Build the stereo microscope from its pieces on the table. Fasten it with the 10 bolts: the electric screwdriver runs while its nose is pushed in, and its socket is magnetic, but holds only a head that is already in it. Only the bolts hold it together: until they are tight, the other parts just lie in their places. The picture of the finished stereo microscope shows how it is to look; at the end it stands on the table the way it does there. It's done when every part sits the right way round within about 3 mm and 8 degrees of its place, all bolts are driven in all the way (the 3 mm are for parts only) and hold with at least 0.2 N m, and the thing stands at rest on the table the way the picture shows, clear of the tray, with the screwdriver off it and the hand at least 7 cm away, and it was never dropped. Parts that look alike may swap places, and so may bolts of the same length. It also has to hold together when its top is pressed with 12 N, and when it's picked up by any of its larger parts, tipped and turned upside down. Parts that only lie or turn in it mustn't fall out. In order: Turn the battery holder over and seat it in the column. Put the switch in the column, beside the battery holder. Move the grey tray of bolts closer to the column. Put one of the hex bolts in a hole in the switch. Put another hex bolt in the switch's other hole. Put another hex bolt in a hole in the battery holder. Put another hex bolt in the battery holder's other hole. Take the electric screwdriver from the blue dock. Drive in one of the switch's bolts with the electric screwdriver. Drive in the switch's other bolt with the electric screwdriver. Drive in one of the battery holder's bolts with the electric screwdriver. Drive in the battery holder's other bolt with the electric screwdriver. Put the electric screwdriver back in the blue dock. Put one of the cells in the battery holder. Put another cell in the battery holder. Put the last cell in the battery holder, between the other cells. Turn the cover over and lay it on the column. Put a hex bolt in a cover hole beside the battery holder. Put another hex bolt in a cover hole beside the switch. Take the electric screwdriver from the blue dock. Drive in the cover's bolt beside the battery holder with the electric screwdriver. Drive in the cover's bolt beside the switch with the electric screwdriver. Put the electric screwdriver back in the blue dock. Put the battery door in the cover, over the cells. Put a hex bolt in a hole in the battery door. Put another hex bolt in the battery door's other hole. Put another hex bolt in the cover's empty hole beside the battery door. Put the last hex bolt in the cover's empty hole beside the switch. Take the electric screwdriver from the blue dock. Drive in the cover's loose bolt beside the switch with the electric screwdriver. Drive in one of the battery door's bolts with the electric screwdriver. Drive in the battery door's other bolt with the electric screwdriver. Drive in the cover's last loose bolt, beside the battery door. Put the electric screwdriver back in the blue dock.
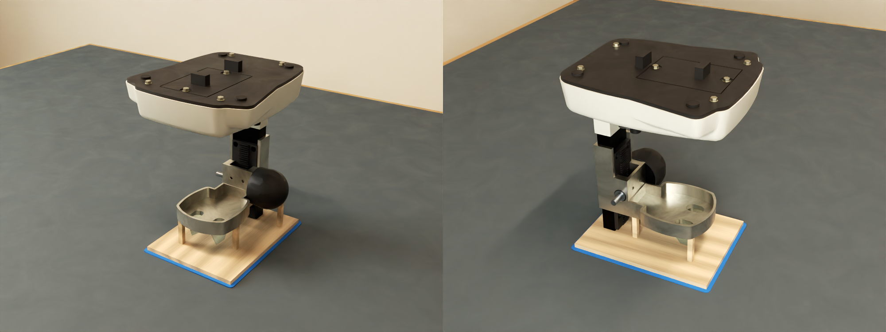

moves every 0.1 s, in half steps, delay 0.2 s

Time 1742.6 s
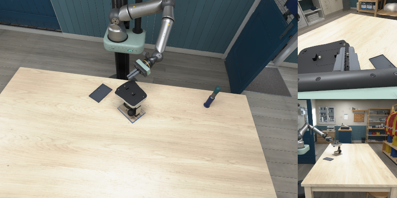C555 R487696421426520436435499576006e543638535

R500506500500500500500
R500502500
R500500500
hold
hold
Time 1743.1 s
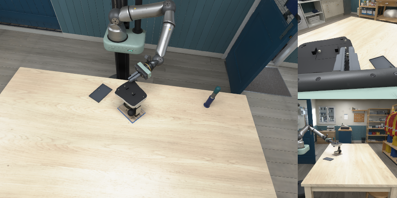C555 R488700421425517436434497575006e545643534

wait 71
R500502500
R501506502
R501508502
hold
R500502500
hold
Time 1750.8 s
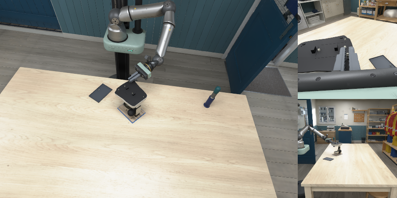C555 R488701421425517436434497575006e545644534

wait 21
R501504502
R501508502
R500512500
R499512498e500514500
R500500500
hold
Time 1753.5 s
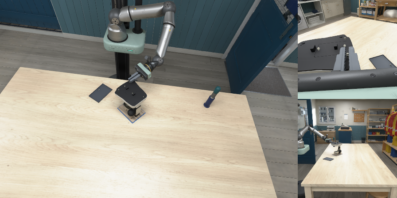C555 R489702421425516436435497576006e546646535

hold
hold
hold
hold
hold
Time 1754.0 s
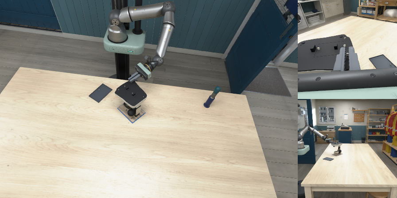C555 R489702421425517436434497575006e545645535

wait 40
R500498500
R500496500
hold
hold
hold
hold
hold
hold
hold
hold
hold
hold
hold
hold
hold
hold
hold
hold
hold
hold
hold
hold
hold
hold
hold
hold
hold
hold
hold
hold
R500504500
R500510500
R500512500
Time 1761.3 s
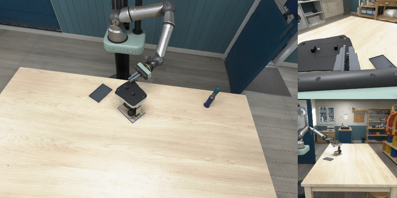C555 R489701421425517436434497575006e545644535

R500500500500500500500
hold
hold
hold
hold
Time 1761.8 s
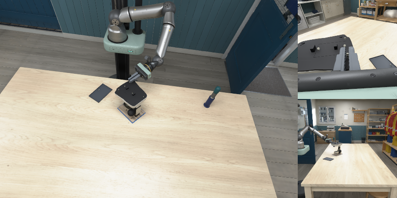C555 R488702421425516436434497575006e545645535

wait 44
R500496500
R500488500
R500486500
hold
hold
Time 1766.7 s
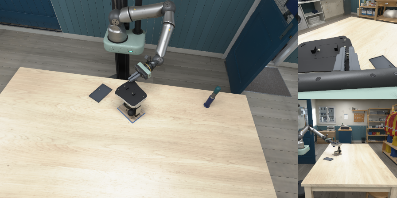C555 R488700421425516436434497575006e545644535

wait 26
R500502500
R500504500
R500506500
R500506500
R500504500
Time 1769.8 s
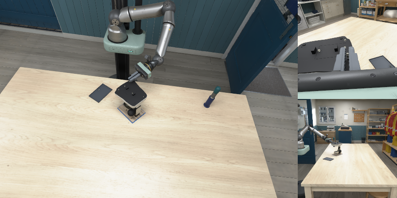C555 R488701421425516436435497576006e545644535

hold
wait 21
R500502500
R500506500
R500510500
R500512500
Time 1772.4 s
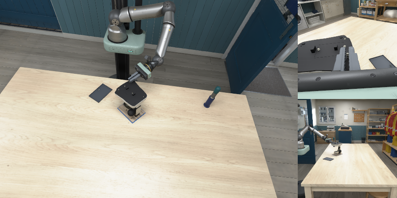C555 R488702421425516436435497576006e545645535

R500512500
hold
hold
hold
hold
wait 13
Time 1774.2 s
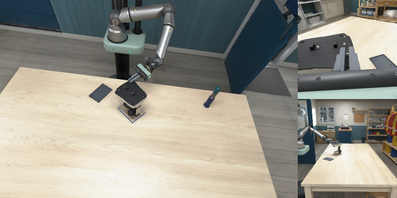C555 R488703421425516436434497575006e546647535

hold
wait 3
R498502501502500499514
R498502501502500499509
hold
hold
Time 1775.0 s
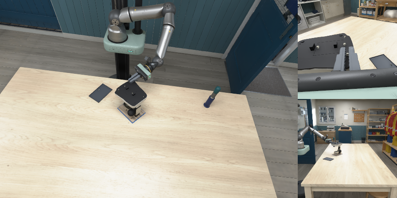C555 R488703421425516436434497575018e545646535

hold
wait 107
R500498500
R500492500
R500484500499500498500
R494474501499502494500
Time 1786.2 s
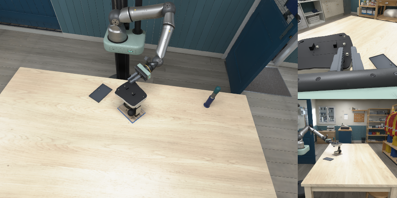C555 R488703421425517436434497575015e545646534

R486468504498504485507
R464472510497508467500
R442484516495512449500
R422508521495518440500
R414532523495522438500
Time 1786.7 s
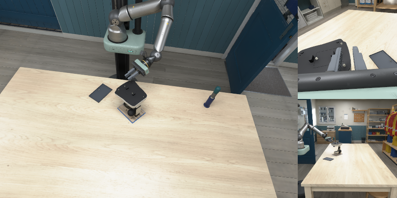C555 R483696423427529439439511578022e541635535

R417546524496526439500
R421554524498528443500
R425560523501530443500
R428560524503534447500
R436558522505534450500
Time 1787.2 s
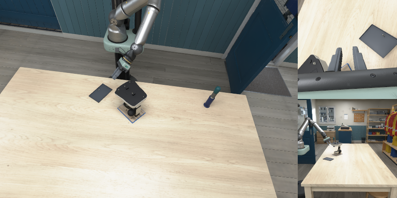C555 R459707429442566453474540588022e521611522

R445556521506532455500e381462429
R450554521509532460500
R453556519510534462500e385488436
R452556517511536463500
R455562518514536464500e386512438
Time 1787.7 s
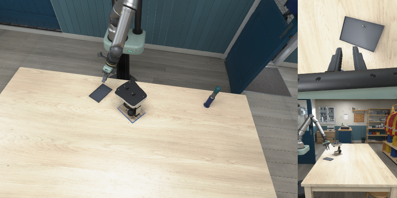C555 R443724435463589473521536591022e490599501

R455568518515540463500e392526436
R463570515518540464500
R471568515518538468500
R481552511514528477500
R492532507509516488500
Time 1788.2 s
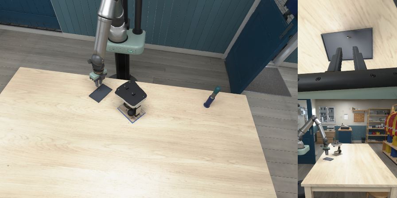C555 R431742439489599495561510578022e460604484

R498514504503508493500
hold
hold
hold
hold
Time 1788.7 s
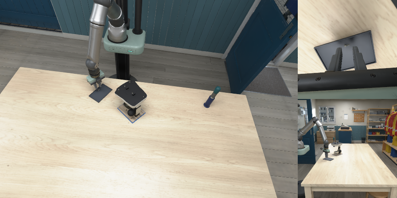C555 R430748441498600502570500571022e450610478

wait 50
R500502500500500500495
R500504500
R499510498500498500500
R499522498500496500500e502516485
R500532500500496500500
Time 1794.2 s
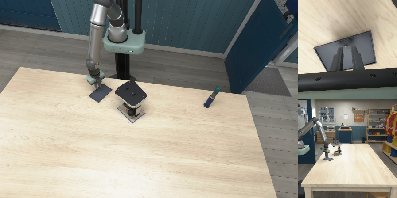C555 R430749441498600502570500571017e450610478

R500530500
R500522500500498500500
R502514499
R502508499
R500506500
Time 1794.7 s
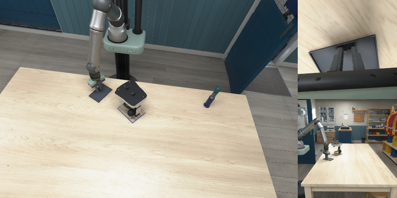C555 R430756441498600502568500573017e449615473

hold
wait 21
R500502500
R498500501
hold
hold
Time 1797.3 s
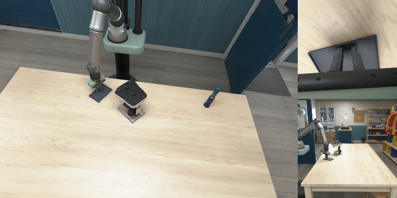C555 R430756440498600502568500573017e449616473

hold
hold
hold
hold
hold
R500498500
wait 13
R500500500500500500483
hold
hold
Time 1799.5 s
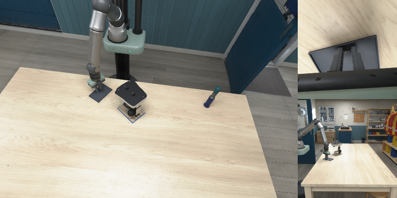C555 R429756441498600502568500573017e449616473

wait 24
R502498499
R502492499
R500484500
R503484498
R510488497
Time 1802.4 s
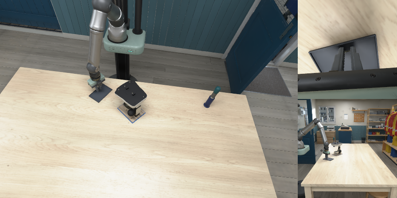C555 R430755440498600502568500573012e449615473

R511498496
R507506496
R505512497
R502514499
R500512500
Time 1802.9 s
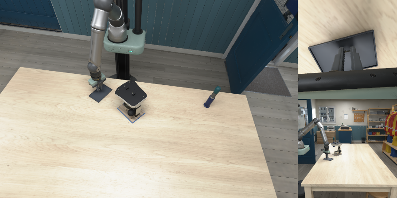C555 R432754439498600502568500573012e451614474

R500508500
hold
hold
R500500500500500500514
R500500500500500500505
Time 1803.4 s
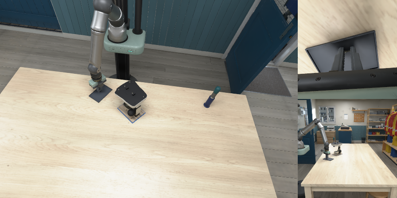C555 R432756439498600502568500573012e451616473

hold
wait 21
R500498500
R500496500
R500488500
R500480500
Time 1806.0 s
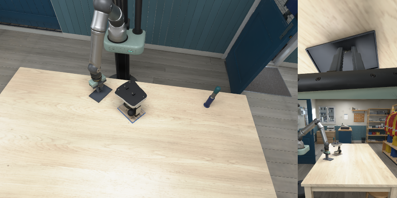C555 R432756439498600502568500573017e451616473

R501480502
R501486502
R500492500500498500500
R499498498500496500500
R499500498500486500495
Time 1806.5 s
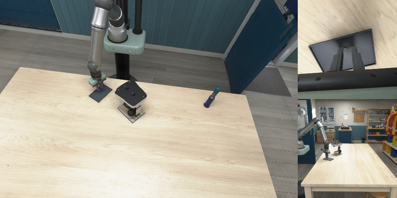C555 R432752440498600502568500574017e452613475

R498498497500468500500
R496494498498450501500
R496494498498438501500
R497496499500432500500
R496496498501432502500
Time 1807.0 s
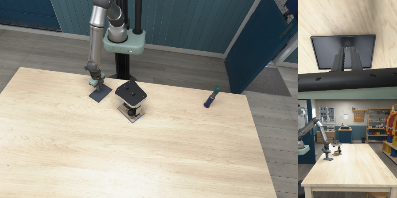C555 R431751439497600500543501590012e449612476

R496494498501434502500
R498494497500434500500
R496494498500434500500e480496510
R496494498498432501500
R498494497498432501500
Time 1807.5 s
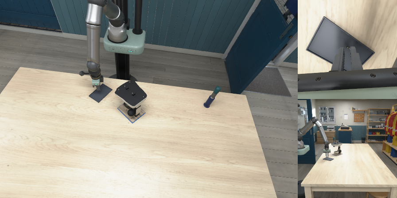C555 R431749438497600499479500598012e442611478

R496496498500436500500
R498496497500450500500
R499498498500468500500
R500498500500482500500
hold
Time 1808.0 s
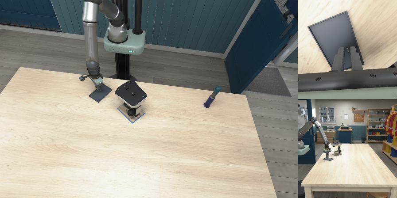C555 R430748437498600497428500570012e436610481

hold
hold
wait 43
R500504500
R500508500501500502503
R499518498
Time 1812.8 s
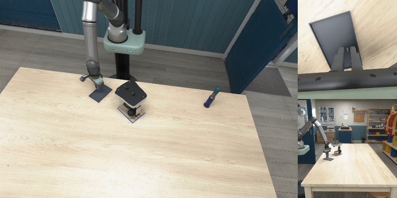C555 R430748437498600497427501568012e435610481

R499530498501500502495
R499532498
R502524499
R500516500
R500512500
